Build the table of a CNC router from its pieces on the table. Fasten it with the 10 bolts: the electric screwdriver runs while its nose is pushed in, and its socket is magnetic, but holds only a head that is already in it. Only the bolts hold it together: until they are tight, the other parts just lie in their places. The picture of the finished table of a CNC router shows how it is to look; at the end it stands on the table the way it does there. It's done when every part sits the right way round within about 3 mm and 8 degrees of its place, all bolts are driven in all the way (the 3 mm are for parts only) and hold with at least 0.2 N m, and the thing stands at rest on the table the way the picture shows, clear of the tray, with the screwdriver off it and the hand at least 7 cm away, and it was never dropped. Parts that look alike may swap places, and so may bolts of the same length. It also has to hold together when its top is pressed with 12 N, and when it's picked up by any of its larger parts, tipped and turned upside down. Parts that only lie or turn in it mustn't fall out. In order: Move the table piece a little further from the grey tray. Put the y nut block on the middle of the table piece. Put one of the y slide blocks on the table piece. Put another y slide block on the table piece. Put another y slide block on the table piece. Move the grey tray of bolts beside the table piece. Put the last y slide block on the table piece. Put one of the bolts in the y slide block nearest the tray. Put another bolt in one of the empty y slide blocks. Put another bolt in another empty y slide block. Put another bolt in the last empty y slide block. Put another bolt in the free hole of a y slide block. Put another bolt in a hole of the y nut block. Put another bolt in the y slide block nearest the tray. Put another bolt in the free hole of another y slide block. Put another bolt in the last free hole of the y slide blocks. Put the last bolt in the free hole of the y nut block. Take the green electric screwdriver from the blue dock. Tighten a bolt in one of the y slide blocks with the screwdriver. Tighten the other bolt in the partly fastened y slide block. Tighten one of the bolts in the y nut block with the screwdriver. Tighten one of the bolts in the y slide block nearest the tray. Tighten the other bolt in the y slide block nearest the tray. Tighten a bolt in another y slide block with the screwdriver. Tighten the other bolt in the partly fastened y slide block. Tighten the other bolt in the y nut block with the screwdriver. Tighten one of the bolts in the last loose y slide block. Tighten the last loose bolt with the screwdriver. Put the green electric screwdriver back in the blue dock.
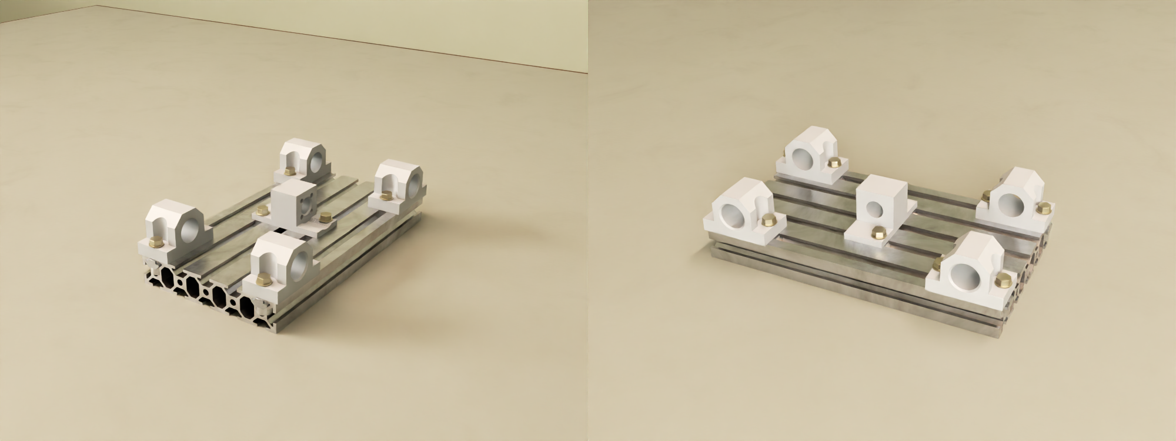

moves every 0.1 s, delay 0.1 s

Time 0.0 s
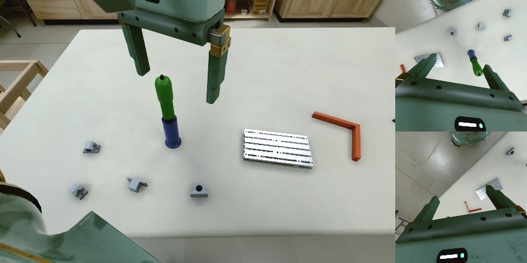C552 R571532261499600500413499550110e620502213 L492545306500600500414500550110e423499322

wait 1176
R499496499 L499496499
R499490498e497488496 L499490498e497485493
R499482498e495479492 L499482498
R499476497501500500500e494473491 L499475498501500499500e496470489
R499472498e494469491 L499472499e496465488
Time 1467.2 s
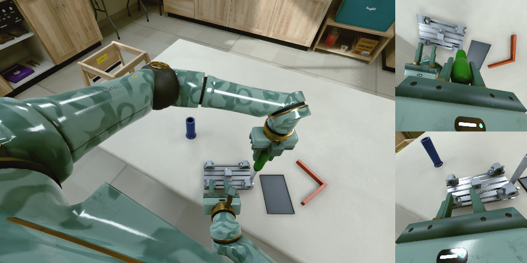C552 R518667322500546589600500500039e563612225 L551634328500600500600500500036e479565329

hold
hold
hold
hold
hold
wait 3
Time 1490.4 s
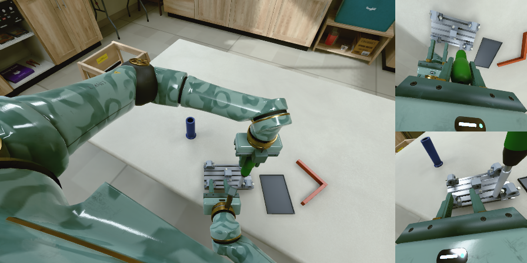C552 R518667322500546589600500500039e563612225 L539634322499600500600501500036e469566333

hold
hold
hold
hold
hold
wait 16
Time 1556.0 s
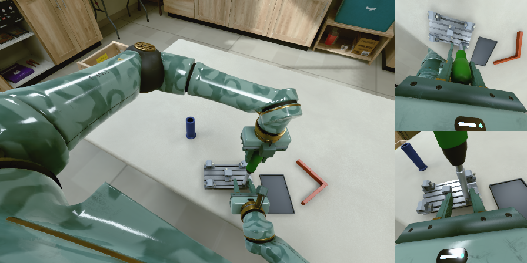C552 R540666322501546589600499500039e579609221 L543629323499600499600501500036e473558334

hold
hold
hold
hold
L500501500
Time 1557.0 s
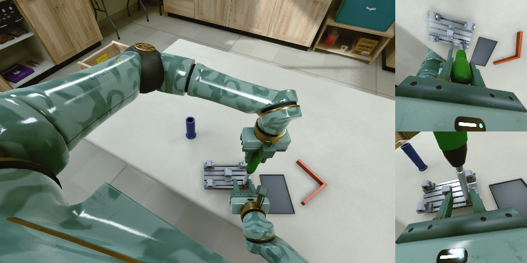C552 R540666322501546589600499500039e579609221 L543629323500600500600500500036e473558334

L500504499
L500501500
L500502500
L500503500
L500503499
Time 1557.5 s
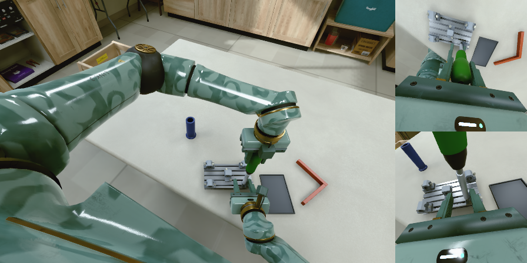C552 R540666322501546589600499500039e579609221 L543630323499600500600501500036e473559334

hold
hold
hold
hold
hold
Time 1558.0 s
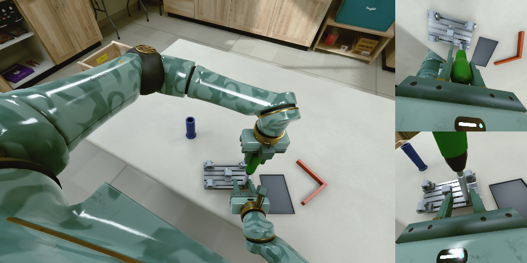C552 R540666322501546589600499500039e579609221 L543630323499600500600501500036e473559334

L499501500
L499502499
hold
hold
L500502500
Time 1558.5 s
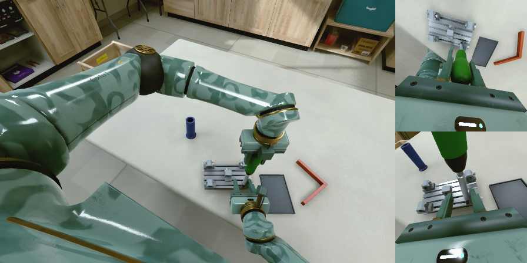C552 R540666322501546589600499500039e579609221 L543631323500600500600500500036e473559334

hold
hold
hold
hold
hold
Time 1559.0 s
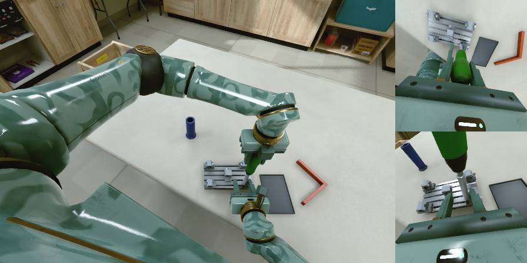C552 R540666322501546589600499500039e579609221 L543631323500600500600500500036e473559334

hold
hold
hold
hold
hold
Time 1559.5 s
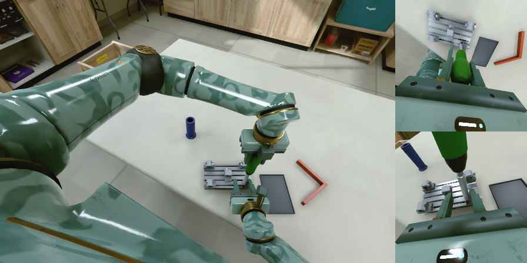C552 R540666322501546589600499500039e579609221 L543631323500600500600500500036e473559334

hold
hold
hold
hold
hold
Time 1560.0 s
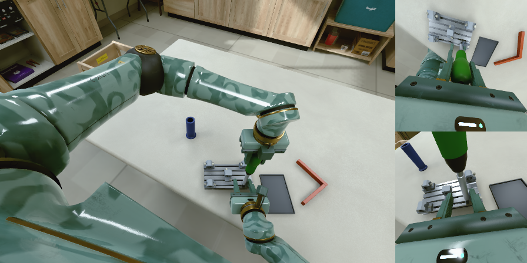C552 R540666322501546589600499500039e579609221 L543631323500600500600500500036e473559334

L499503499
hold
hold
hold
L500503500
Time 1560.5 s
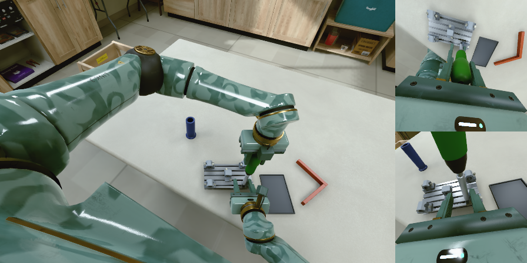C552 R540666322501546589600499500039e579609221 L543631323500600500600500500036e472560334

hold
hold
hold
L499503500
hold
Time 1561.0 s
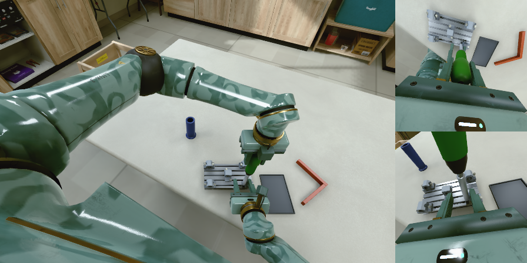C552 R540666322501546589600499500039e579609221 L543631323500600500600500500036e473560334

hold
hold
hold
L500503500
hold
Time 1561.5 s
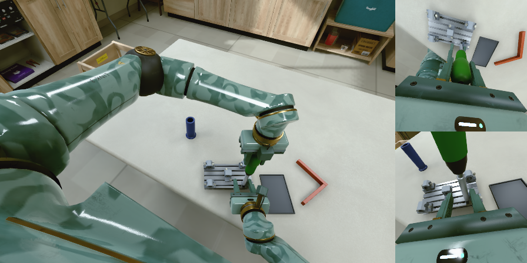C552 R540666322501546589600499500039e579609221 L543631323500600499600500500036e472560334

hold
hold
L499503500
hold
hold
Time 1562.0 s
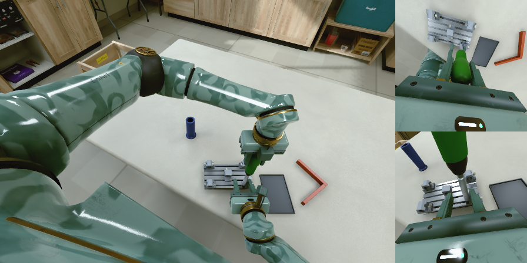C552 R540666322501546589600499500039e579609221 L543632323500600500600500500036e473560334

hold
hold
L499503500
hold
hold
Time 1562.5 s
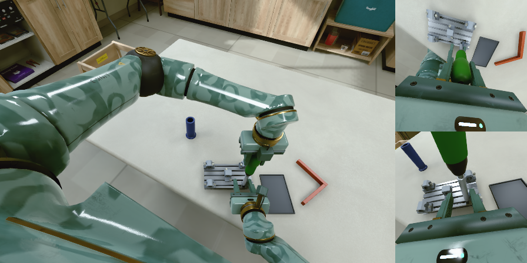C552 R540666322501546589600499500039e579609221 L543632323500600500600500500036e472560334

L500503500
hold
hold
hold
hold
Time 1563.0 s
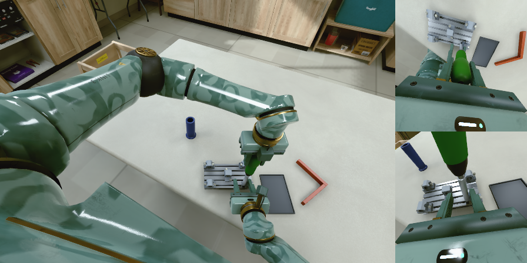C552 R540666322501546589600499500039e579609221 L543632323500600500600500500036e473560334

L499503500
hold
hold
hold
hold
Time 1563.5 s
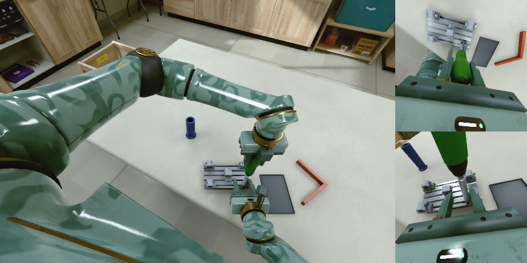C552 R540666322501546589600499500039e579609221 L543632323500600500600500500036e473560334

L499503500
hold
L500503500
hold
hold
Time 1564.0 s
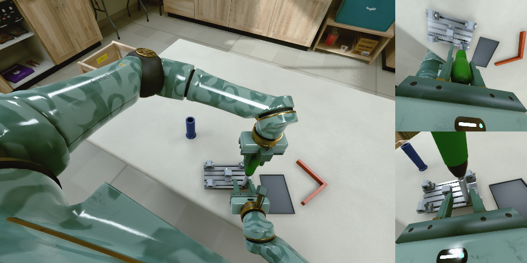C552 R540666322501546589600499500039e579609221 L543633323500600500600500500036e473561334

hold
L499503500
hold
hold
hold
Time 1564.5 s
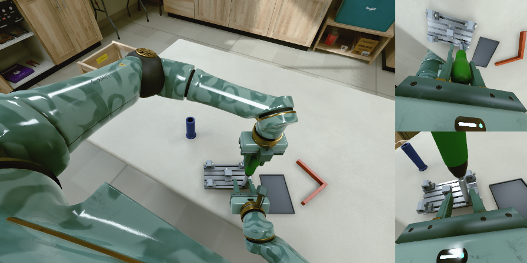C552 R540666322501546589600499500039e579609221 L543633323500600500600500500036e473561334

hold
hold
Le501498500
hold
hold
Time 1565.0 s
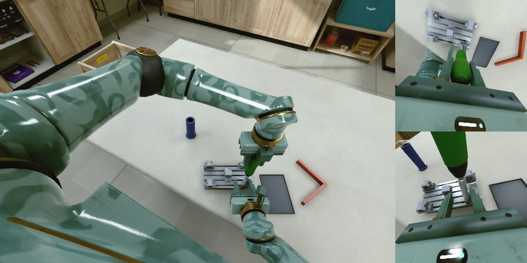C552 R540666322501546589600499500039e579609222 L543633323500600500600500500036e473560334

hold
hold
hold
hold
hold
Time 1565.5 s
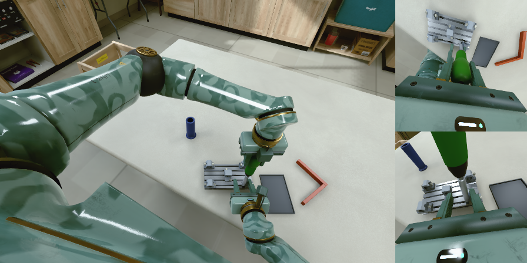C552 R540667322501546589600499500039e579609222 L543633323500600500600500500036e473560334

hold
hold
hold
hold
hold
hold
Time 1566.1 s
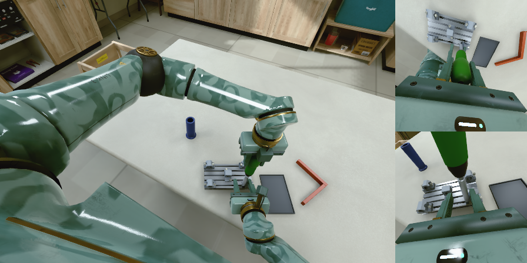C552 R540667322501546589600499500039e579609222 L543633323500600500600500500036e473560334

hold
hold
hold
hold
hold
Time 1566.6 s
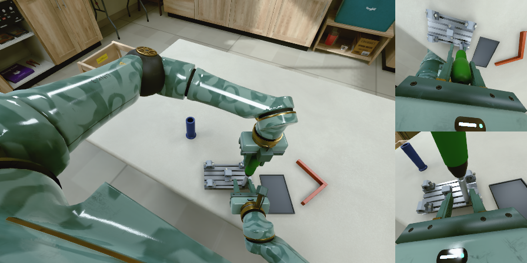C552 R540667322501546589600499500039e579609222 L543633323500600500600500500036e473560334

hold
hold
hold
hold
hold
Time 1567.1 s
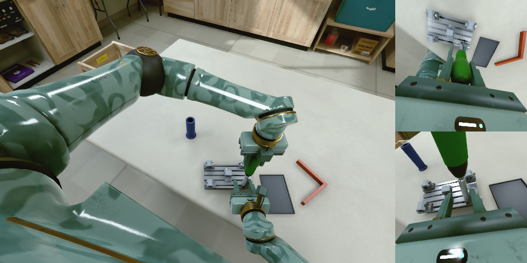C552 R540667322501546589600499500039e579609222 L543633323500600500600500500036e473560334

hold
hold
hold
hold
hold
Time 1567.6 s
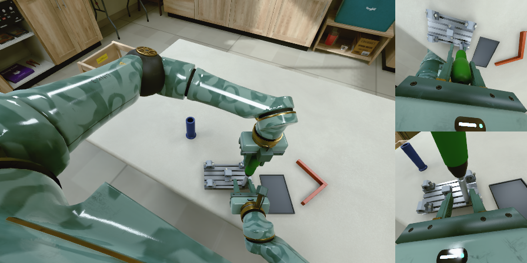C552 R540667322501546589600499500039e579609222 L543633323500600500600500500036e473560334

hold
hold
hold
hold
hold
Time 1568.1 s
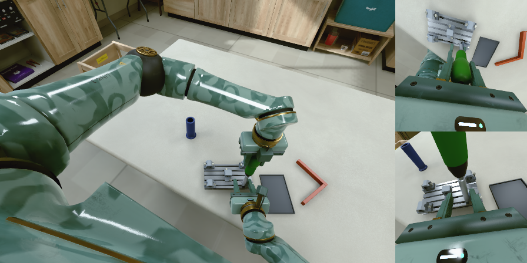C552 R540667322501546589600499500039e579609222 L543633323500600500600500500036e473560334

hold
hold
hold
hold
hold
hold
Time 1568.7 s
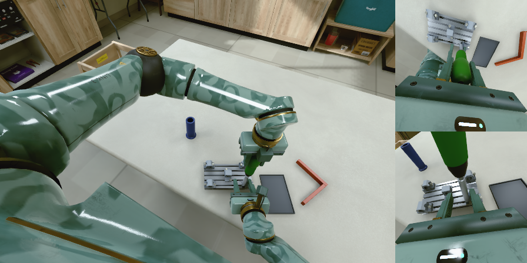C552 R540667322501546589600499500039e579609222 L543633323500600500600500500036e473560334

hold
hold
hold
hold
hold
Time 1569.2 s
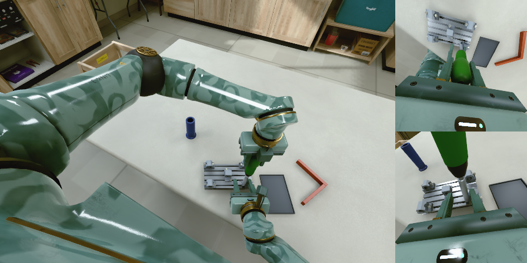C552 R540667322501546589600499500039e579609222 L543633323500600500600500500036e473560334

hold
hold
hold
hold
hold
hold
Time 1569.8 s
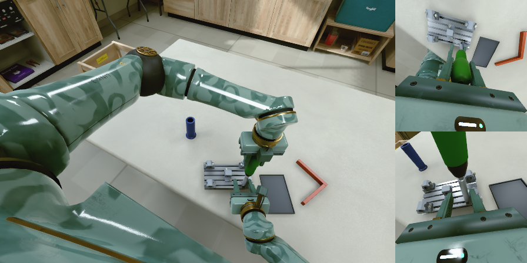C552 R540667322501546589600499500039e579609222 L543633323500600500600500500036e473560334

hold
hold
hold
hold
hold
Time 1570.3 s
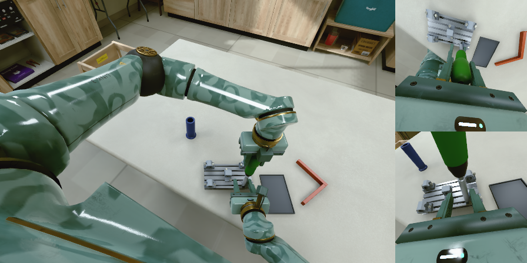C552 R540667322501546589600499500039e579609222 L543633323500600500600500500036e473560334

hold
hold
hold
hold
hold
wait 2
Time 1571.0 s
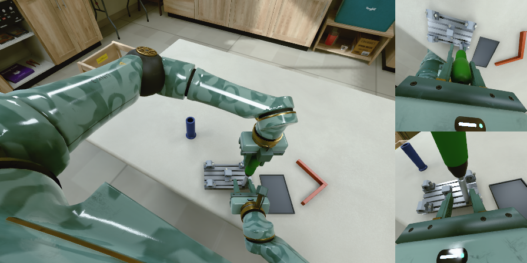C552 R540667322501546589600499500039e579609222 L543633323500600500600500500036e473560334

hold
hold
hold
hold
hold
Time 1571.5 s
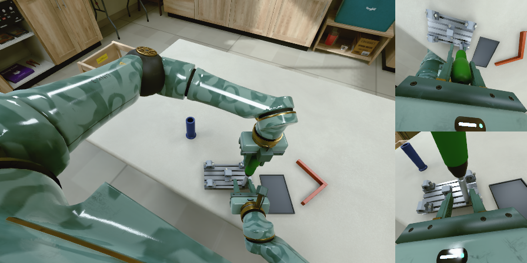C552 R540667322501546589600499500039e579609222 L543633323500600500600500500036e473560334

hold
hold
hold
hold
hold
